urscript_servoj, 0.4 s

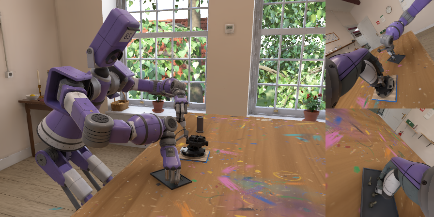R joints 103 40 -87 102 42 -105 123, 546 -214 759, 0 1 -100, 45 -89 0, 0, tips 18 36 106, 18 58 108, 6 44 74, -10 40 66. L joints 84 68 -51 123 102 -42 -22, 466 112 915, 13 -38 -92, -42 81 -40, 14, tips 12 -31 124, 23 -54 122, 6 -65 124, -10 -44 55. Torso joints 318. Base. Camera 816 -1068 1256, -34 91 -22, 94 34 -1
servoj([1.8005, 0.6900, -1.5113, 1.7716, 0.7378, -1.8335, 2.1505]) # right
rq_move(255) # right
set_thumb([0.018, 0.036, 0.106]) # right
set_index([0.018, 0.058, 0.108]) # right
set_middle([0.006, 0.044, 0.074]) # right
set_ring([-0.010, 0.040, 0.066]) # right
servoj([1.4702, 1.1912, -0.8849, 2.1463, 1.7772, -0.7311, -0.3761]) # left
rq_move(218) # left
set_thumb([0.012, -0.031, 0.124]) # left
set_index([0.023, -0.054, 0.122]) # left
set_middle([0.006, -0.065, 0.124]) # left
set_ring([-0.010, -0.044, 0.055]) # left
set_torso([0.318])
set_base([0.000, 0.000, 0.0000])

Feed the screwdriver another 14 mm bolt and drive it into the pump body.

set_index([0.018, 0.058, 0.109]) # right
set_middle([0.006, 0.043, 0.074]) # right
set_ring([-0.010, 0.040, 0.065]) # right
servoj([1.4727, 1.1916, -0.8841, 2.1470, 1.7774, -0.7336, -0.3743]) # left
rq_move(255) # left
set_thumb([0.014, -0.056, 0.115]) # left
set_index([0.022, -0.052, 0.122]) # left
set_middle([0.005, -0.045, 0.115]) # left
set_ring([-0.010, -0.043, 0.056]) # left
set_base([0.000, 0.000, 0.0003])
